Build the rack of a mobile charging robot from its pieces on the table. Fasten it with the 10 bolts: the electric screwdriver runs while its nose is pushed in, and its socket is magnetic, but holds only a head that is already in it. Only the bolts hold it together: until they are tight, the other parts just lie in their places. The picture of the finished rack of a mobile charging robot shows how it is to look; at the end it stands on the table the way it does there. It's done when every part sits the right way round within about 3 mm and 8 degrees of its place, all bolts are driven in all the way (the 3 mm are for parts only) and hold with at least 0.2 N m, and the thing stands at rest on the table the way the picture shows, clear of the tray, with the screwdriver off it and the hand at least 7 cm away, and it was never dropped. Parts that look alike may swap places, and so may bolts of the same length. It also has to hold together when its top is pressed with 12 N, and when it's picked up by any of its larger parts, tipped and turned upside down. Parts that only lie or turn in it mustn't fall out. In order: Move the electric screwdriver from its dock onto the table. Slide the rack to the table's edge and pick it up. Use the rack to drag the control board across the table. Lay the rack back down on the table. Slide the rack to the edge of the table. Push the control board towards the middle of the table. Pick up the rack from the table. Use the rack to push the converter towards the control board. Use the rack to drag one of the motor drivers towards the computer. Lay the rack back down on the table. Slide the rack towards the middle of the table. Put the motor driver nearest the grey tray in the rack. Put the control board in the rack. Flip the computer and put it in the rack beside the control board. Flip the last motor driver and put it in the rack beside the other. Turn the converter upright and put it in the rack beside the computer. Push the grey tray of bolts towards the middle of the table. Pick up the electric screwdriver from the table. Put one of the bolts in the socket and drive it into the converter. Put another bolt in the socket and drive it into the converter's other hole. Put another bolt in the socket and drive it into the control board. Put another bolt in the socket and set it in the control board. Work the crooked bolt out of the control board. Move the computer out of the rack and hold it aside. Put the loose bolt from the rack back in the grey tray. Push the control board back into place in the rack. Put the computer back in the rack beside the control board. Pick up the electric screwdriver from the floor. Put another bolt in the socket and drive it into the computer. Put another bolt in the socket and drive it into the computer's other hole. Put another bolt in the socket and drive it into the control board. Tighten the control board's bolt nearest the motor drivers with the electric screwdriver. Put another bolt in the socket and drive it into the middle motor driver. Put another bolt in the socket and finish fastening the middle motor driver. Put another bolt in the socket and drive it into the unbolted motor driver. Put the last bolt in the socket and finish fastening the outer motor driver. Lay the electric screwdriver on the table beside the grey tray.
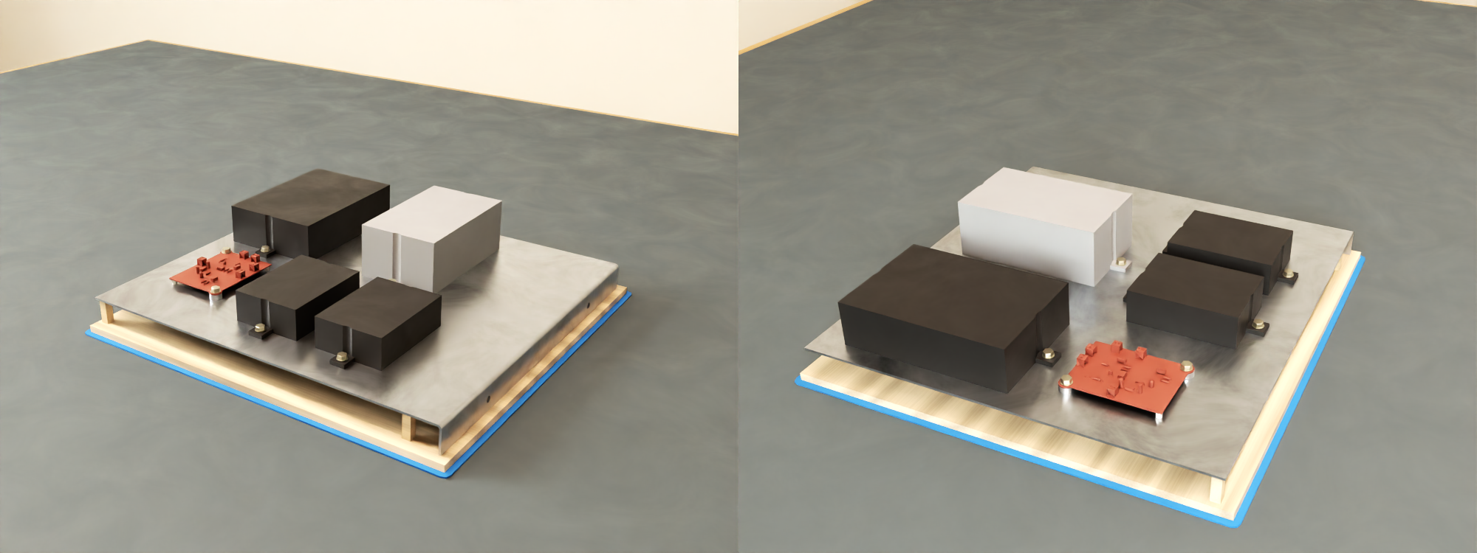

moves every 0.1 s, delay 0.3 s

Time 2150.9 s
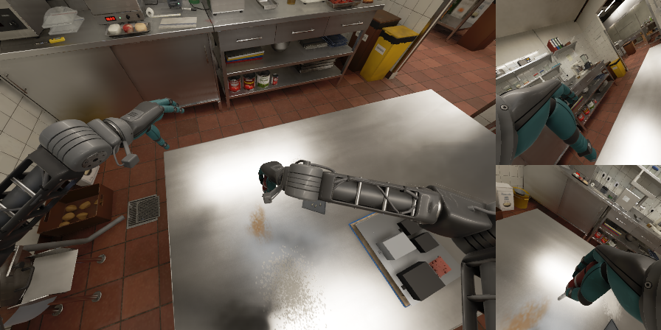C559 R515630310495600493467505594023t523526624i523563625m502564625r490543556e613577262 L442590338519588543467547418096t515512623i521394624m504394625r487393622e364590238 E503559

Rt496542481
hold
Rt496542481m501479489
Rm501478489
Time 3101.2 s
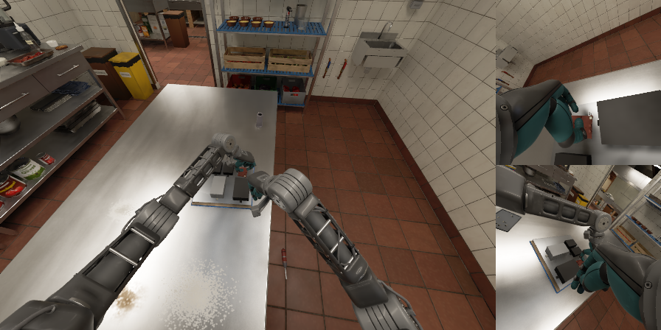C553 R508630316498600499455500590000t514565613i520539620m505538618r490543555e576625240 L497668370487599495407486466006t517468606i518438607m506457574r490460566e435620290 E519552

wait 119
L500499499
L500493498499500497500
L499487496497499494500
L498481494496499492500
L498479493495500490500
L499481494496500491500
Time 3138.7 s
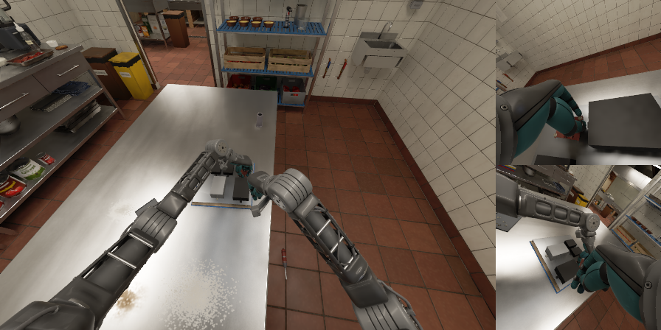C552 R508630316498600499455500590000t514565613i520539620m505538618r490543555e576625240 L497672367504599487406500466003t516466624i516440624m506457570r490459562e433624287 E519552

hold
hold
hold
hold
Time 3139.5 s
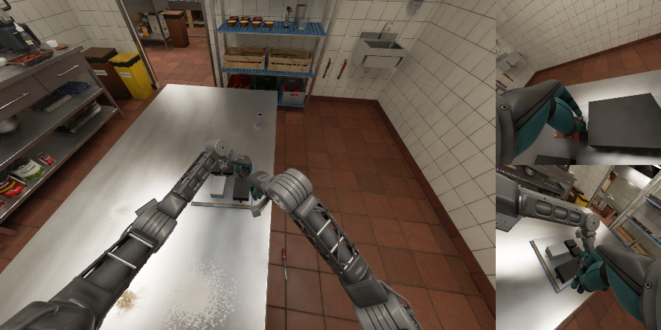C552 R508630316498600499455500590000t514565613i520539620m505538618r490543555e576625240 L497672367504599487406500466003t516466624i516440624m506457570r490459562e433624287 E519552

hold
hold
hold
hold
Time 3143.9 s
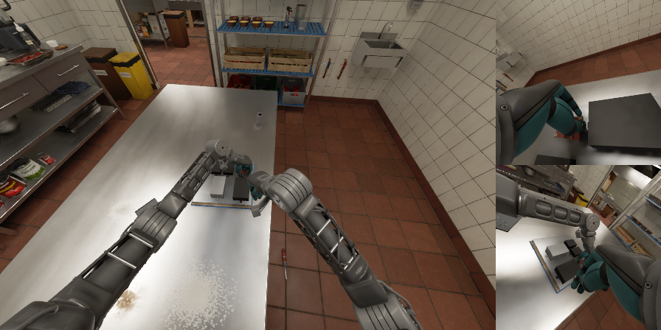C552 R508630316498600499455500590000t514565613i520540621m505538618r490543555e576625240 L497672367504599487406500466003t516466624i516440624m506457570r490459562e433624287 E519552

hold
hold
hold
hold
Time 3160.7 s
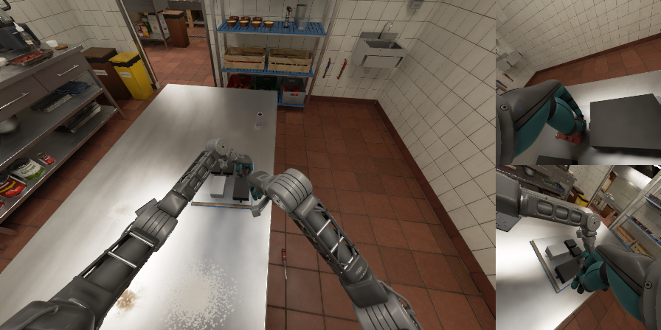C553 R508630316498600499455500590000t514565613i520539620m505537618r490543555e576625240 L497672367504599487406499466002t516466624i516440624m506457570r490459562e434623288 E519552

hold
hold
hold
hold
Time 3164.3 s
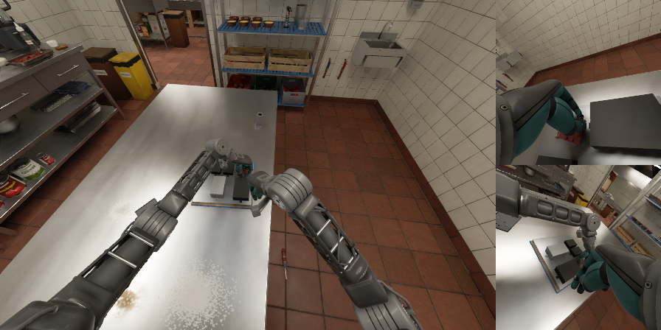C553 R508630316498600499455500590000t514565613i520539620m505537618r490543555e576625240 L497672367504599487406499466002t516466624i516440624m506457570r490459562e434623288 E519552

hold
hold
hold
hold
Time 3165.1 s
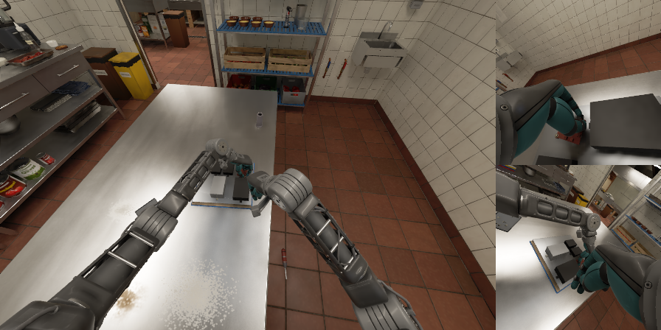C553 R508630316498600499455500590000t514565613i520539620m505537618r490543555e576625240 L497672367504599487406499466002t516466624i516440624m506457570r490459562e434623288 E519552

hold
hold
hold
hold
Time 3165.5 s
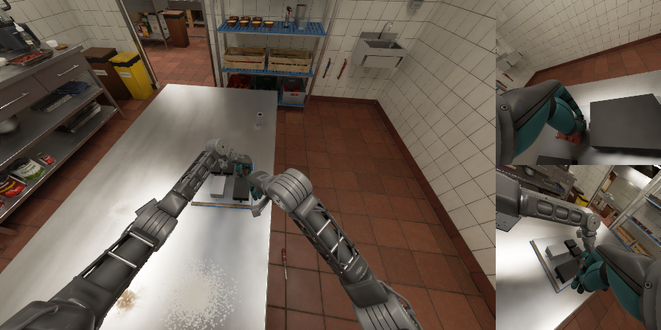C553 R508630316498600499455500590000t514565613i520539620m505537618r490543555e576625240 L497672367504599487406499466002t516466624i516440624m506457570r490459562e434623288 E519552

hold
hold
hold
hold
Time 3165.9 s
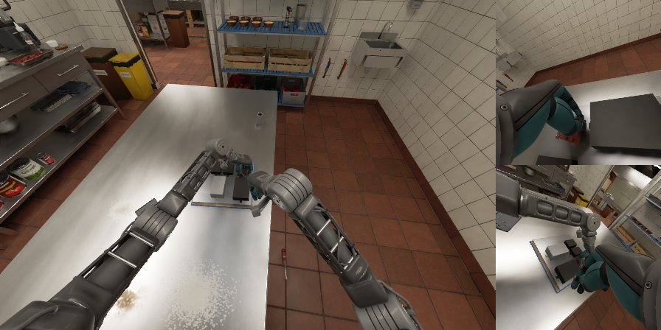C553 R508630316498600499455500590000t514565613i520539620m505537618r490543555e576625240 L497672367504599487406499466002t516466624i516440624m506457570r490459562e434623288 E519552

hold
hold
hold
hold
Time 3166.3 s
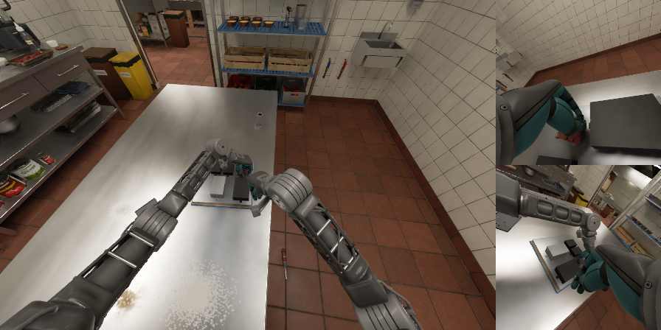C553 R508630316498600499455500590000t514565613i520539620m505537618r490543555e576625240 L497672367504599487406499466002t516466624i516440624m506457570r490459562e434623288 E519552

hold
hold
hold
hold
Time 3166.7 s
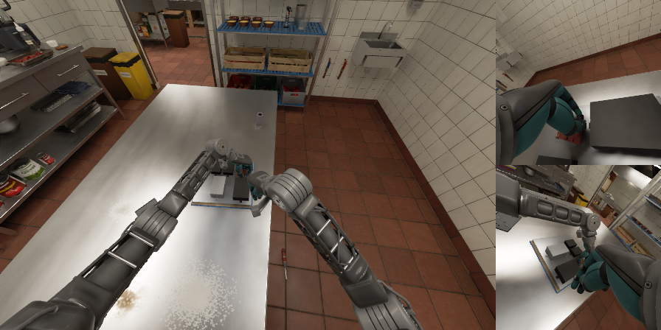C553 R508630316498600499455500590000t514565613i520539620m505537618r490543555e576625240 L497672367504599487406499466002t516466624i516440624m506457570r490459562e434623288 E519552

hold
hold
hold
hold
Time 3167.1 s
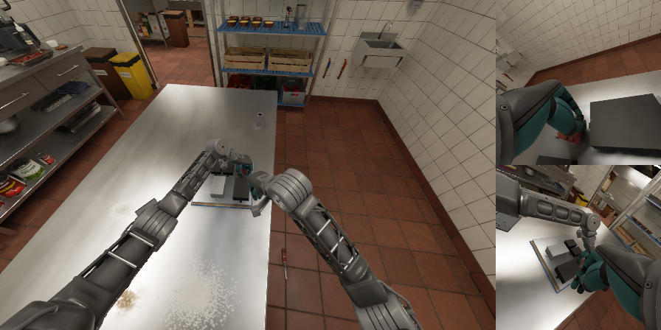C553 R508630316498600499455500590000t514565613i520539620m505537618r490543555e576625240 L497672367504599487406499466002t516466624i516440624m506457570r490459562e434623288 E519552

hold
hold
hold
hold
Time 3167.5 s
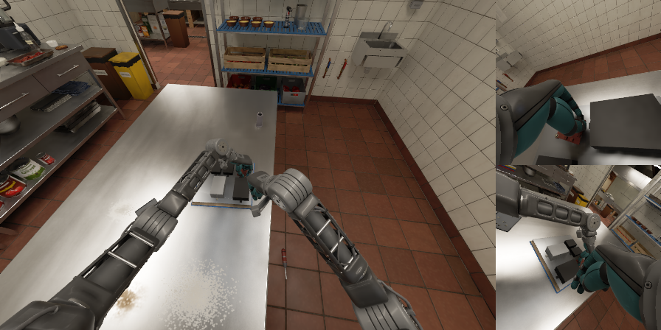C553 R508630316498600499455500590000t514565613i520539620m505537618r490543555e576625240 L497672367504599487406499466002t516466624i516440624m506457570r490459562e434623288 E519552

hold
hold
hold
hold
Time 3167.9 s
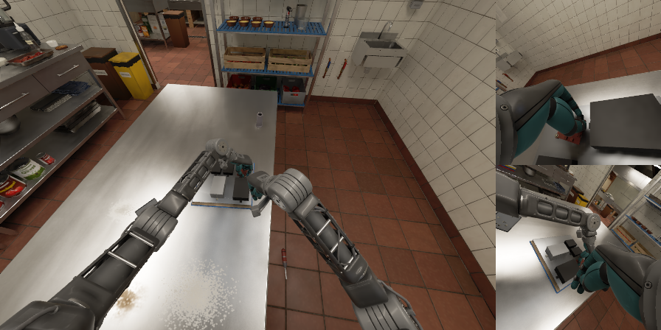C553 R508630316498600499455500590000t514565613i520539620m505537618r490543555e576625240 L497672367504599487406499466002t516466624i516440624m506457570r490459562e434623288 E519552

hold
hold
hold
hold
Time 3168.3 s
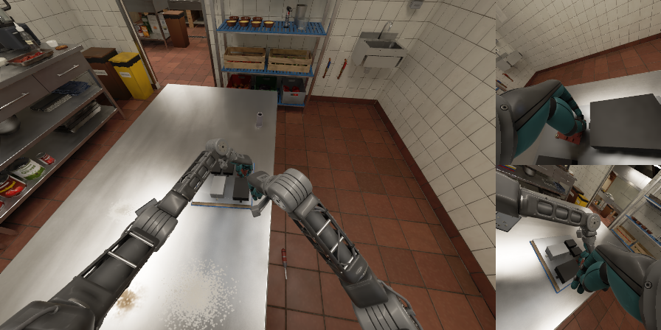C553 R508630316498600499455500590000t514565613i520539620m505537618r490543555e576625240 L497672367504599487406499466002t516466624i516440624m506457570r490459562e434623288 E519552

hold
hold
hold
hold
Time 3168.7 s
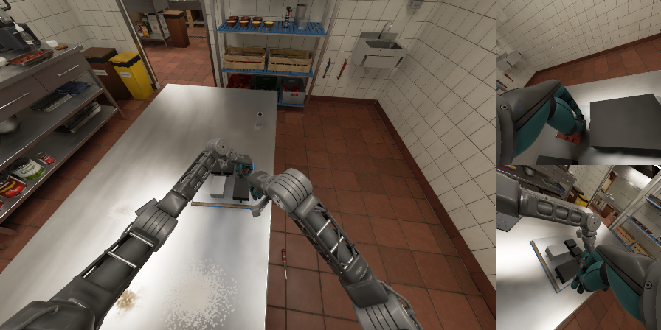C553 R508630316498600499455500590000t514565613i520539620m505537618r490543555e576625240 L497672367504599487406499466002t516466624i516440624m506457570r490459562e434623288 E519552

hold
hold
hold
hold
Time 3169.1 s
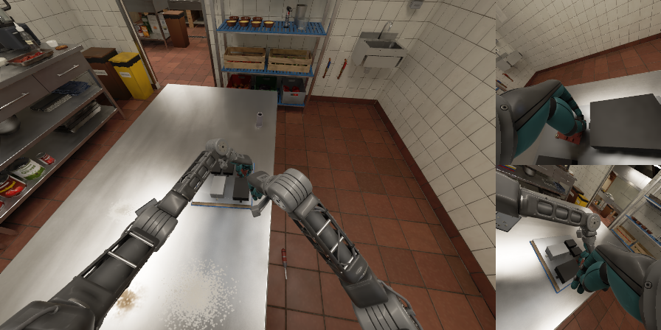C553 R508630316498600499455500590000t514565613i520539620m505537618r490543555e576625240 L497672367504599487406499466002t516466624i516440624m506457570r490459562e434623288 E519552

hold
hold
hold
hold
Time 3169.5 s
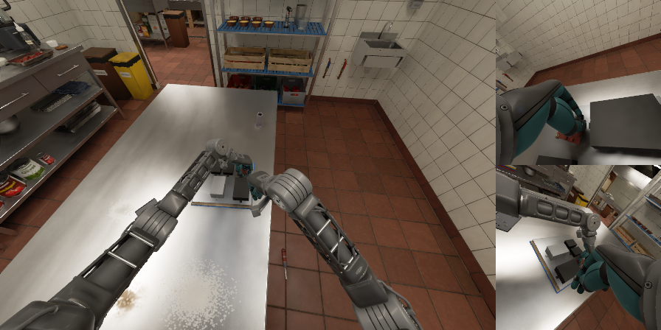C553 R508630316498600499455500590000t514565613i520539620m505537618r490543555e576625240 L497672367504599487406499466002t516466624i516440624m506457570r490459562e434623288 E519552

hold
hold
hold
hold
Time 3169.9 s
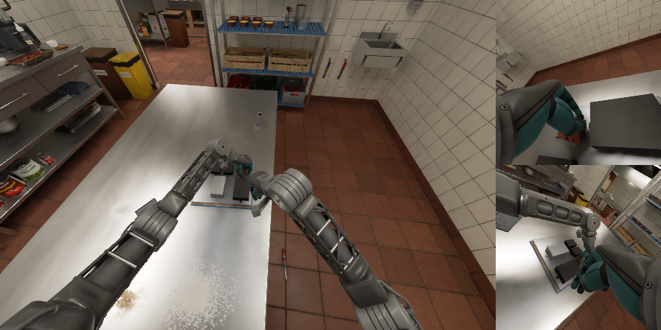C553 R508630316498600499455500590000t514565613i520539620m505537618r490543555e576625240 L497672367504599487406499466002t516466624i516440624m506457570r490459562e434623288 E519552

hold
hold
hold
hold
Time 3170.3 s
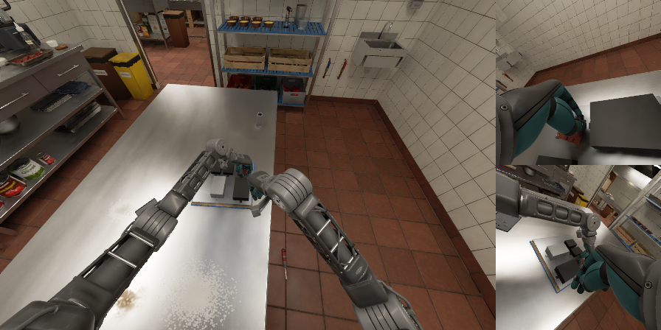C553 R508630316498600499455500590000t514565613i520539620m505537618r490543555e576625240 L497672367504599487406499466002t516466624i516440624m506457570r490459562e434623288 E519552

hold
hold
hold
hold
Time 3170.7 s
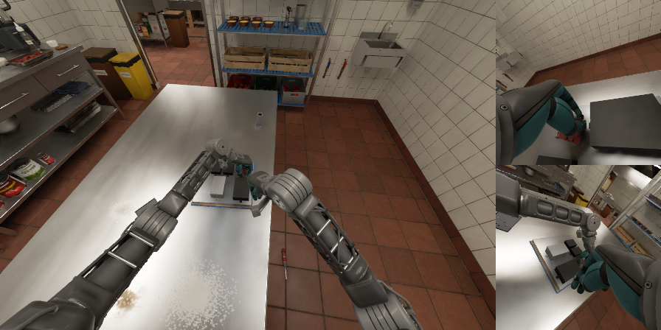C553 R508630316498600499455500590000t514565613i520539620m505537618r490543555e576625240 L497672367504599487406499466002t516466624i516440624m506457570r490459562e434623288 E519552

hold
hold
hold
hold
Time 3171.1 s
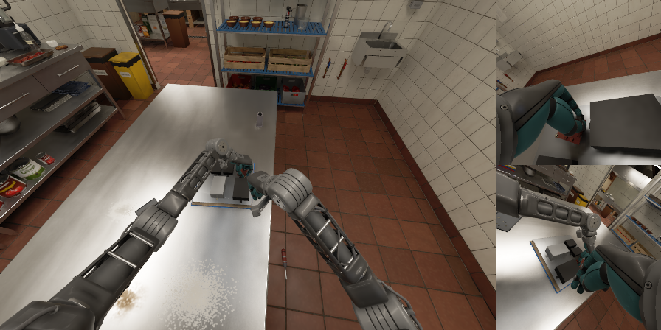C553 R508630316498600499455500590000t514565613i520539620m505537618r490543555e576625240 L497672367504599487406499466002t516466624i516440624m506457570r490459562e434623288 E519552

hold
hold
hold
hold
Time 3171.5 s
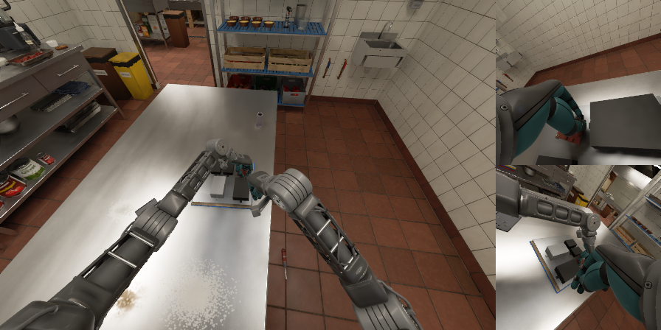C553 R508630316498600499455500590000t514565613i520539620m505537618r490543555e576625240 L497672367504599487406499466002t516466624i516440624m506457570r490459562e434623288 E519552

hold
hold
hold
hold
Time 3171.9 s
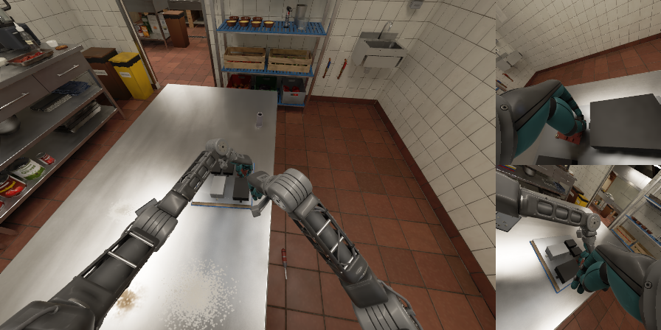C553 R508630316498600499455500590000t514565613i520539620m505537618r490543555e576625240 L497672367504599487406499466002t516466624i516440624m506457570r490459562e434623288 E519552

hold
hold
hold
hold
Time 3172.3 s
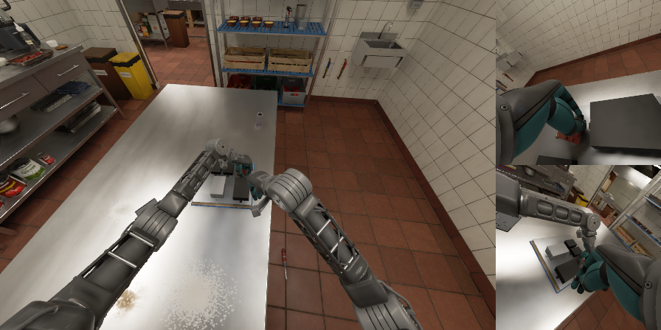C553 R508630316498600499455500590000t514565613i520539620m505537618r490543555e576625240 L497672367504599487406499466002t516466624i516440624m506457570r490459562e434623288 E519552

hold
hold
hold
hold
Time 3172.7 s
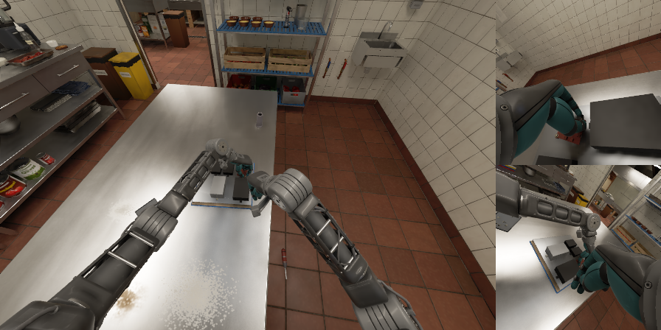C553 R508630316498600499455500590000t514565613i520539620m505537618r490543555e576625240 L497672367504599487406499466002t516466624i516440624m506457570r490459562e434623288 E519552

hold
hold
hold
hold
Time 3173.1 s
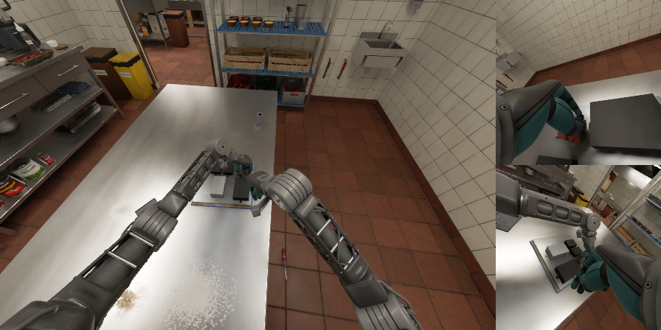C553 R508630316498600499455500590000t514565613i520539620m505537618r490543555e576625240 L497672367504599487406499466002t516466624i516440624m506457570r490459562e434623288 E519552

hold
hold
hold
hold
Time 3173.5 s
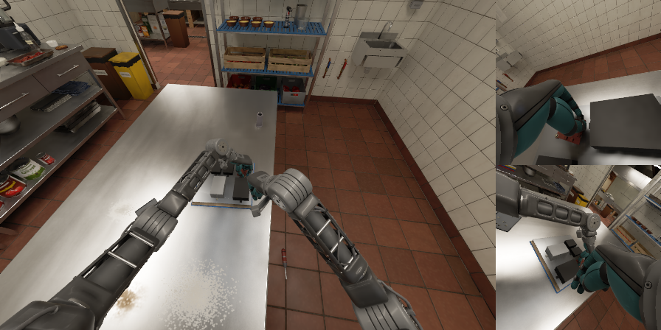C553 R508630316498600499455500590000t514565613i520539620m505537618r490543555e576625240 L497672367504599487406499466002t516466624i516440624m506457570r490459562e434623288 E519552

hold
hold
hold
hold
